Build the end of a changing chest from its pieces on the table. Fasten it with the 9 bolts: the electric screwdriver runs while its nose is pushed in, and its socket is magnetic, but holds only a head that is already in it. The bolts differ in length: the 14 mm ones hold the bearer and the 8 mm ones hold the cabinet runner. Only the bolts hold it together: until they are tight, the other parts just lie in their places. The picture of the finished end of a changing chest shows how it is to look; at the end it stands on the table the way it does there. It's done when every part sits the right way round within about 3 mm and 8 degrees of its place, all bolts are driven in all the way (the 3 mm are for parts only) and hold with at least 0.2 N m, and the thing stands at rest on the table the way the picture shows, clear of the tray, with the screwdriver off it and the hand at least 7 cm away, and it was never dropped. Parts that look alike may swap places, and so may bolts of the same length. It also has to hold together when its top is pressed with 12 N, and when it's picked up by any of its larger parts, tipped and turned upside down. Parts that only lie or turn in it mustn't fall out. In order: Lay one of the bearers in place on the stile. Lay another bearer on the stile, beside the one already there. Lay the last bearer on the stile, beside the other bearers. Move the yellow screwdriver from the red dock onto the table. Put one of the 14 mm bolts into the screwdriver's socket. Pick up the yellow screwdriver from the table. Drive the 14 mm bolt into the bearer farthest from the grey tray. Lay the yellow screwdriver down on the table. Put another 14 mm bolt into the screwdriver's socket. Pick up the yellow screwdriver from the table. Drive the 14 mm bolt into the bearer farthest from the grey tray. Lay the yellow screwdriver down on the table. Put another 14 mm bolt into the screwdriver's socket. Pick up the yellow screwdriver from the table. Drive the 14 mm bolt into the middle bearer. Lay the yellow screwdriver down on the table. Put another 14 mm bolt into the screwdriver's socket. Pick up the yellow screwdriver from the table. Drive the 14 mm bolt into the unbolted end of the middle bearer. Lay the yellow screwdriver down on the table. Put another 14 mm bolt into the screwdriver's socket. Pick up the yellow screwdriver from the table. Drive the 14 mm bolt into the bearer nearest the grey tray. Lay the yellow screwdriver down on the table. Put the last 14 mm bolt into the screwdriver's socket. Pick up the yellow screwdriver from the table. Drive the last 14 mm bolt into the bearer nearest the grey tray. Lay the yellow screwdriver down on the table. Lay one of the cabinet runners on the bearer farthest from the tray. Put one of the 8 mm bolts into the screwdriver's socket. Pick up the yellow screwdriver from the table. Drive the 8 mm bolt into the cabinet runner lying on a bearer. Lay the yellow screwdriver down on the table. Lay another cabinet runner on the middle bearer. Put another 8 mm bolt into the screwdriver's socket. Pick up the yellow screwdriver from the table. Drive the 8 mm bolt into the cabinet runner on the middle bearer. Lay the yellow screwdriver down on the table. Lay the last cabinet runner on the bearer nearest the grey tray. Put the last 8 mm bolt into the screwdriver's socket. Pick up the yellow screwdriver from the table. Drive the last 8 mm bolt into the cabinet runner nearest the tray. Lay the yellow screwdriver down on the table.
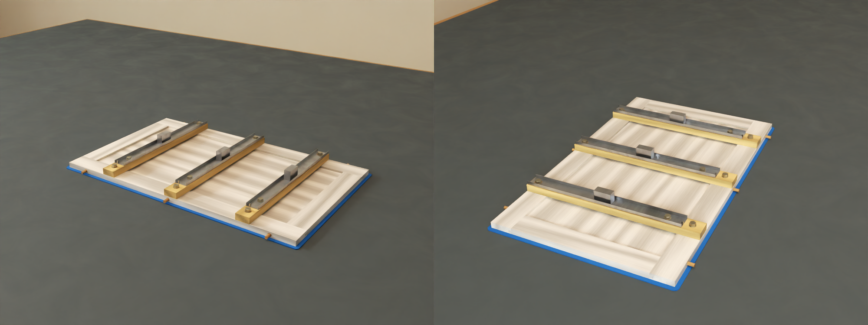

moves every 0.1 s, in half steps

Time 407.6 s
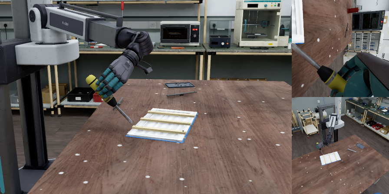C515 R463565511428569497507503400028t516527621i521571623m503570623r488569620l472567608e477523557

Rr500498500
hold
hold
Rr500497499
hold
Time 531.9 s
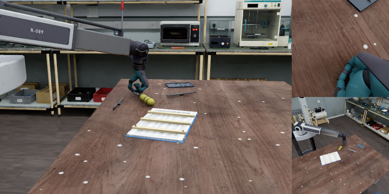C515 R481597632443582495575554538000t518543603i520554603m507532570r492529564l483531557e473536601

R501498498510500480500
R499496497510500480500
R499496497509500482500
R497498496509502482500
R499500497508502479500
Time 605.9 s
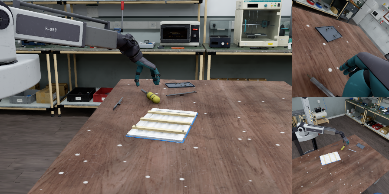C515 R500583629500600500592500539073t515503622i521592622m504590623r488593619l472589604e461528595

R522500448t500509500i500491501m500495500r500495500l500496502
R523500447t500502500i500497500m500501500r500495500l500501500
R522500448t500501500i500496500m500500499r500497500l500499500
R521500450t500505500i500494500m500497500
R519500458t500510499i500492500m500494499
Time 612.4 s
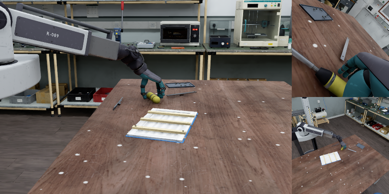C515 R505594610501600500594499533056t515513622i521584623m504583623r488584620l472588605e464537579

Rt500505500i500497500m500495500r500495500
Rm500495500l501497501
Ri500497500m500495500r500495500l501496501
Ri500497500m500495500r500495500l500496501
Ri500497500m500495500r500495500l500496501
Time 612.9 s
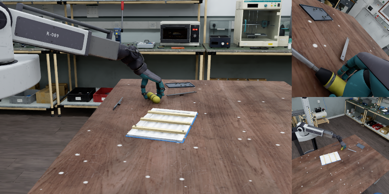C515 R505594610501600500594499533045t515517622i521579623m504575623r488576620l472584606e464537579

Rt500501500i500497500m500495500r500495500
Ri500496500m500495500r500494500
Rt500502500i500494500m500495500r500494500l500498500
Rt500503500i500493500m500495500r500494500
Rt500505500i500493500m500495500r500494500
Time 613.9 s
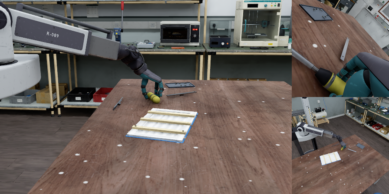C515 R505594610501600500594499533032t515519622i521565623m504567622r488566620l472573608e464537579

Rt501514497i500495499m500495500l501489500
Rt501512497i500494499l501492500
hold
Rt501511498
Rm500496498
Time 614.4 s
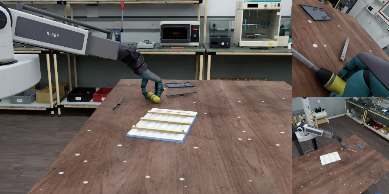C515 R505594610501600500594499533030t515521622i521566623m504566623r487566620l473562608e464537579

R501500498t501513497i500492498m500495498l500499500
Rt502524493i499487497m500492497r500496499
Rt504536486i499480495m501489496r501494498
Rt504540483i499478493m501488495
Ri499477493m501487495l500498500
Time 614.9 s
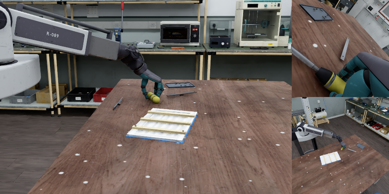C515 R505594610501600500594499533028t516522622i521565623m504565623r488565619l472562608e464537579

hold
hold
hold
Rr500495499
hold
hold
Rm500487495
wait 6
Rl501500500
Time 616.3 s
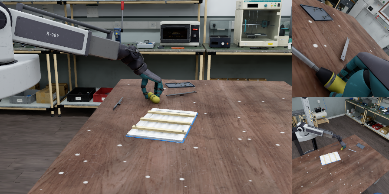C515 R505594610501600500594499533028t515522622i519565623m503565623r487565620l473561608e464537579

hold
hold
Rl500499500
Rt503539483m502486494
hold
hold
hold
Rm500486494
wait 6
R502494496
R502484496
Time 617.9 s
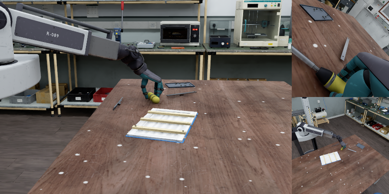C515 R505594610501600500594500533028t516522622i519565623m504565623r487565619l472560608e464537579

R503466499i501476493
R502448501
R501436498t502539483
R501432498i498479493
R501446498i497480494l499500500
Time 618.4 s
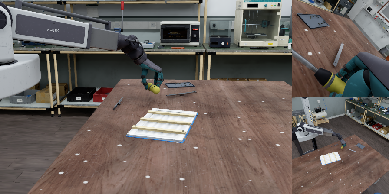C515 R505581610501600500594499533028t516521622i523564623m504564623r488564619l473560608e463526579

R501464498
R501482498t502540482i498479493
Ri499478493
R501498498
Rl501500500
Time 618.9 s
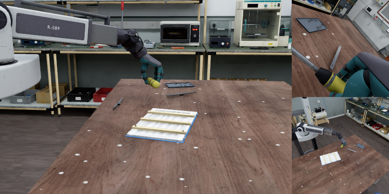C515 R505576610501600500594499533028t516522622i522564623m504564623r488564619l472561608e463522579

hold
B499498500
B497488500
B493474500
B490463500
B489461500
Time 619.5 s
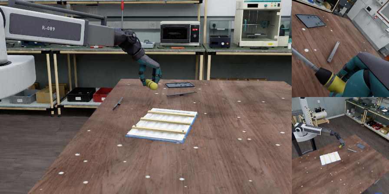C515 R502576600501600500594499533028t516522622i522564623m504564623r488564619l473561608e459522569

Rl499499500 B491467500
B494480500
Rm501486494
hold
Rl501500500
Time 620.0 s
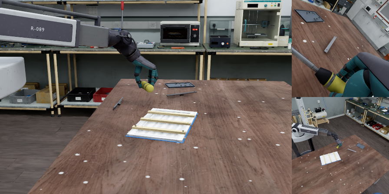C515 R498577592501600500594499533028t516522622i522564623m504564623r488564619l472560608e456523561

hold
hold
hold
hold
hold
hold
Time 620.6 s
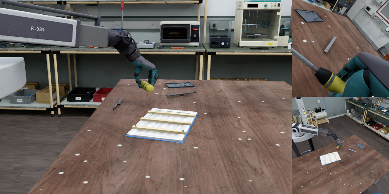C515 R498576592501600500594499533028t516522622i522564623m505564623r488564619l473561608e456522560

hold
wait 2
R506496492498498499500t501536485i499481494m500487494r500497499
R514494482496496498500t501533487i499482495m500488495
R524488465492494498500t500531489i499484496
R536484447488490496500t500530489m500489495r500497500
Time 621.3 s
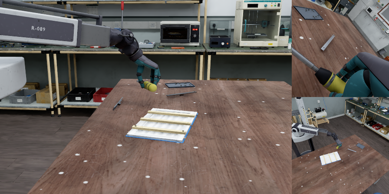C515 R502575586502600495593500536028t516521622i522564623m504564623r487565619l473561608e458522558

R544482435485488495500t500529490i498485496r500498500
R547482430483486494500t500528490
R549482431481486493500t500528491i499487497m501490496r501496499
R547482430481486493500t500527491i500486496
R547482430482486491500l499500500
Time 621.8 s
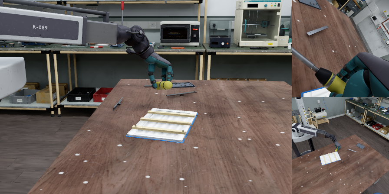C515 R514571568510598480588501548028t515521622i521565623m504565623r488564620l473561608e467518546

R547482430484486492500r500497499
R547482430484488492500t500526492i499486497
R548484428485488490500
R548484428483486489500l500499500
R548482428483486489500i499487497
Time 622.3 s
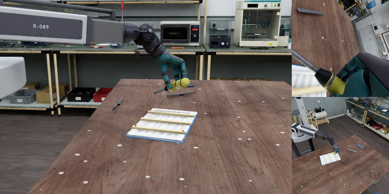C515 R526567550521593469582501558028t515521623i521564623m504564623r487564620l472561608e474516533

R547480430483486489500r500498500
R547480430486486488500
R548480428486486488500i500488497
R547480430486486488500r500497499
R547480430484486487500
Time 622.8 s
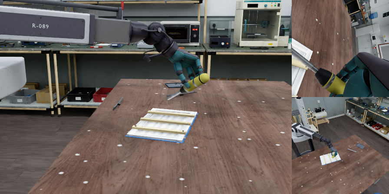C515 R541562529536584460572502569028t515520623i521564623m504564622r487564620l472560608e481515519

R545480429486488488500
R545480429487488486500
R545480429487486486500
R545488429487486486500
R543500432487488486500
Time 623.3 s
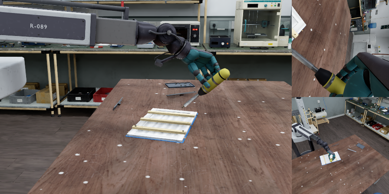C515 R554558510551574455564503577028t515520623i521564623m504564622r487564620l472560608e488514504

R536510442490490488500
R525512459493492492500
R514506478
R505502491499498497500
Rt501527491
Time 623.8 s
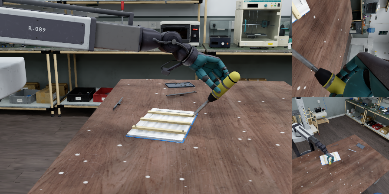C515 R559560503557569455560503580028t515520623i521564623m504564622r487564620l472560608e491519496

R499498497
hold
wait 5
Rr501498500
Rt500527491
hold
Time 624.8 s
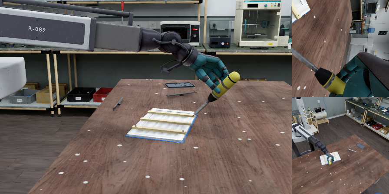C515 R559560503557568455560503580028t516521623i521564623m504564622r488564620l472560608e491519496

Rr500497499
hold
hold
hold
hold
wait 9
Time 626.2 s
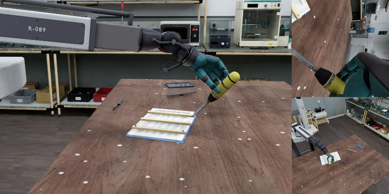C515 R559560503557568455560503580028t516521623i521564623m504564622r488564620l472560608e491519496

Ri499488497
hold
Rm500490495
hold
hold
hold
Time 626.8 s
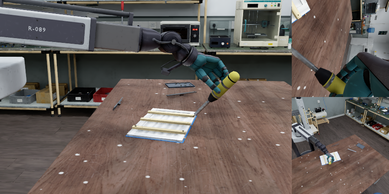C515 R559560503557568455560503580028t516520623i521564623m504563622r488563620l472560608e491519496

hold
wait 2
R498502499
R495506502t499527491
R492512503
R489516503
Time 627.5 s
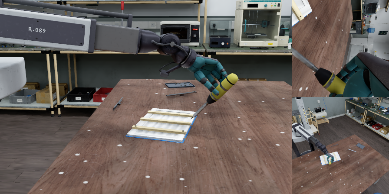C515 R557562504558568455560503580028t516520623i521564623m504563622r488563620l472560608e490520497

R490516506499502497500
R491512504
R495508502
hold
hold
hold
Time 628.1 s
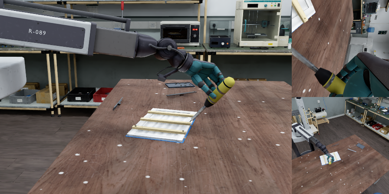C515 R556565505558567454560502580028t516520623i521564623m504563622r488563620l472560608e488523498

hold
hold
hold
hold
hold
Rm501491496
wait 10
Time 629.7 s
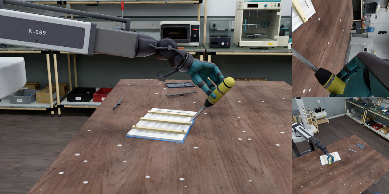C515 R556565505558567454560502580028t516520623i521564623m504564622r488563620l472560608e488523498

hold
R498498499
R492500503
R489500503
R495500502
R501500498
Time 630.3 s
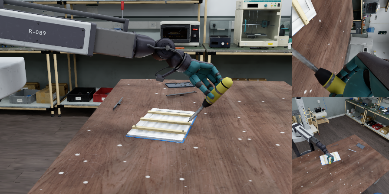C515 R554565506558567454560502580028t516520623i521564623m504564622r488563620l472560608e487524499

R501502498
R501500498
hold
R503500499
hold
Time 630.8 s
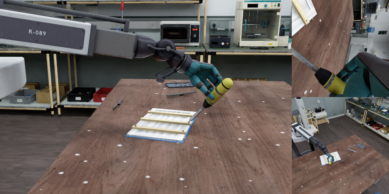C515 R555566506558567454560502580028t516520623i521564623m504564622r488563620l472560608e487524499

hold
R497498496
hold
R497498496
hold
R501498498
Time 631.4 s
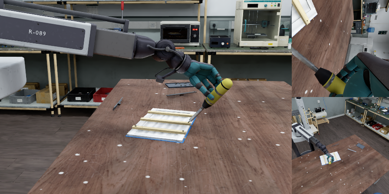C515 R554566505558567454560502580028t516520623i521564623m504564622r488563620l472560608e487524499

R503500499
Rt498527491
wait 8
Ri499489497
hold
Rt499527491
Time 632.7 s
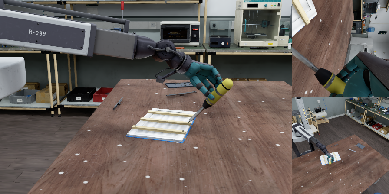C515 R555566506558567454560502580028t515521623i520564623m504564622r488563620l472560608e487524499

hold
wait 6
R498496499
R496496503497498496500
R493494505495498493500
R487490509490500488500
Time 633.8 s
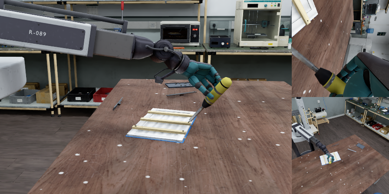C515 R554565507561564453560502580028t515521623i520564623m504564622r488563620l472560608e486525499

R480486512486500484500
R476484517483500480500m500491497
R472484519481500479500
R471486521481500477500
R468486524480500474500
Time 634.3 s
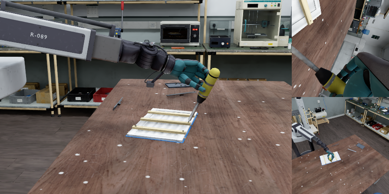C515 R547561511571543444560503580028t515521622i520564623m504564622r487563620l472560608e475528507

R467490526480500474500t499527491m501491496
R467492526480500474500
R468494524479500476500
R470496523481500477500
R474496520482500477500
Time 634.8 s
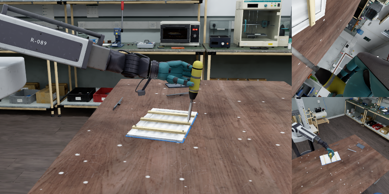C515 R538558519578515439561504579028t515521622i520564623m504564622r487563620l472560608e463537515

R477498518483498480500
R482500513488500485500
R486500511490500488500
R492500507
R497500501496500498500i500489497
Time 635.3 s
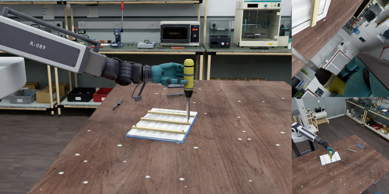C515 R534558522579501439561504579028t515521622i520564623m504564622r488563620l472560608e458543519

hold
Ri500488497
Rm500490496
hold
hold
hold
hold
hold
Ri500487497
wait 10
R501498498
hold
R501500498
R501504498
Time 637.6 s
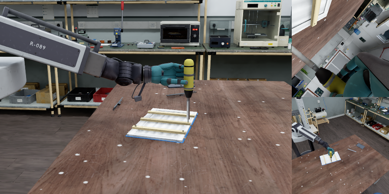C515 R534558522579500439561504579028t515521622i521565623m504564622r487564620l472560608e458543519

R501508498
R501508498
hold
hold
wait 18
R501500498t501536485i499482495m501487494r501496499
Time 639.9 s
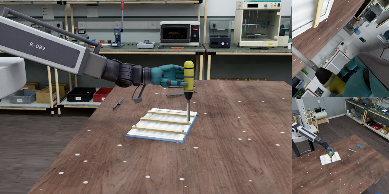C515 R534559522579500439561504579028t515521622i521565623m504564622r487564620l472560608e458544519

R501504498t502540482i499479494m501486493r501495499
R501506498
R501506498m501485493
R501506498r500494498
hold
hold
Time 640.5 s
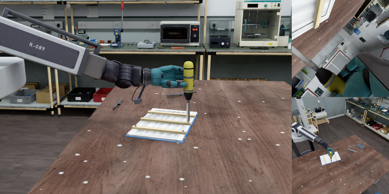C515 R534560522579500439561504579027t515522622i519565623m504564622r488564620l472560608e458545519

R502506496
Rt503540482
hold
hold
R503506499
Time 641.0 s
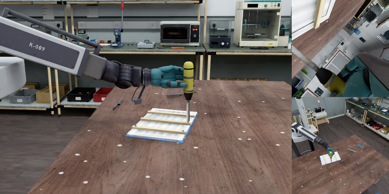C515 R534560522579500439561504579027t515522622i519565623m504564622r487564620l472560608e458545519

hold
hold
hold
hold
R501506498
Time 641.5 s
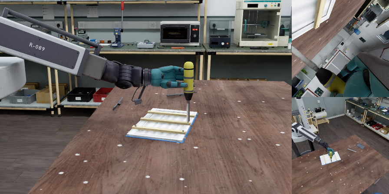C515 R534560522579500439561504579027t515522622i519565623m504564622r487564620l472560608e458546519

hold
hold
R502506496
hold
hold
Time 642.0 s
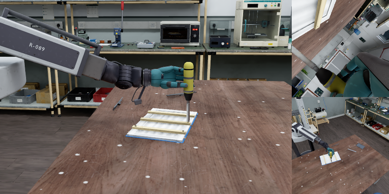C515 R534561522579500439561504579027t515522622i519565623m504564622r487564620l472560608e458546519

Rt504540482i501479494
R501506498
hold
R502508496l499500500
hold
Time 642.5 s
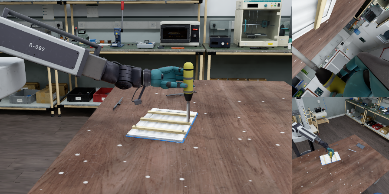C515 R534561522579500439561504579027t515522622i522565623m505564622r487564620l472560608e458546519

hold
Rl501500500
hold
hold
hold
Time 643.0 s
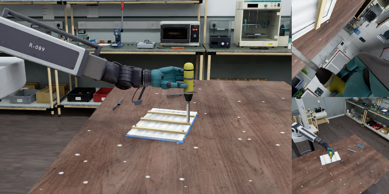C515 R534561522579500439561504579027t515522622i522565623m505564622r487564620l472560608e458546519

hold
hold
hold
hold
hold
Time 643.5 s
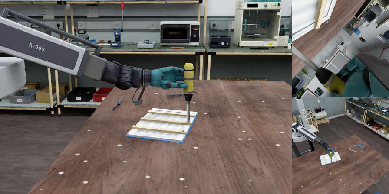C515 R534561522579500439561504579027t515522622i522565623m505564622r487564620l472560608e458546519

R501506498
hold
hold
hold
R502506496
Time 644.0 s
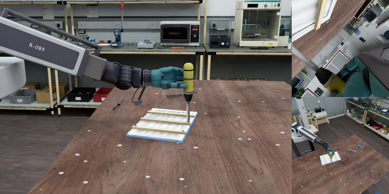C515 R534561522579500439561504579027t515522622i522565623m505564622r487564620l472560608e458546519

hold
R501506498t504540482
R501506498m500486494
Ri498480494r501497499
Ri498481494m500488495
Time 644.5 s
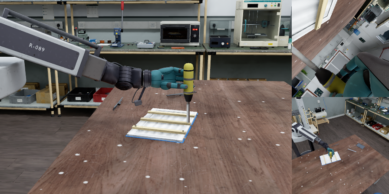C515 R534561522579500439561504579028t515521623i521564623m504563622r488563619l472560608e458546519

hold
Rt504537485i500482495
R504502497t503534486i500483495m501488495r500497499
R505498496501500503500t503532488i500484496
R508496493504500505500t503530489i500485496m501489496
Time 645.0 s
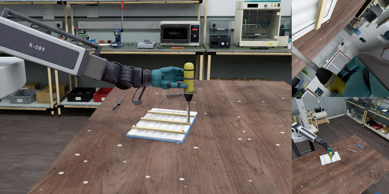C515 R534561522579500439561505579028t515522622i520565623m504564622r488564620l472560608e458546519

R515496488508500511500t503529490
R523496481515500519500t502528490i500485496
R530496477519500523500i499486497
R532498473520500526500t502527491m500489496r501497499
R532500473520500526500
